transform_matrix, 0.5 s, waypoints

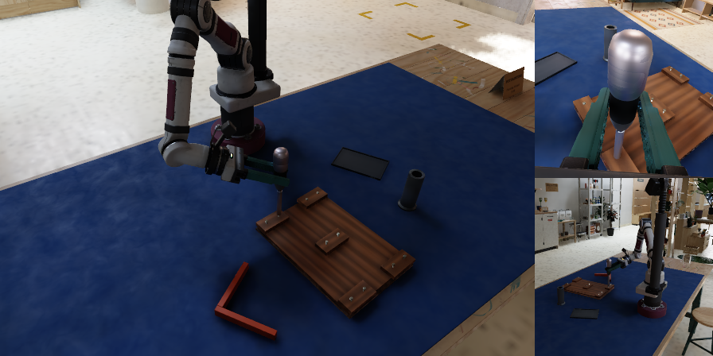R 368 -94 155, 47 81 -34, 86 -50 0, 29. Camera 923 -510 741, -63 42 -65, 55 83 1
matrix: 0.170 0.865 0.473 0.368 0.289 -0.503 0.815 -0.094 0.942 -0.002 -0.336 0.155; gripper: 0.029

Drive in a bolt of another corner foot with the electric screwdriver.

matrix: 0.168 0.865 0.473 0.368 0.293 -0.502 0.814 -0.093 0.941 0.001 -0.338 0.152; gripper: 0.000
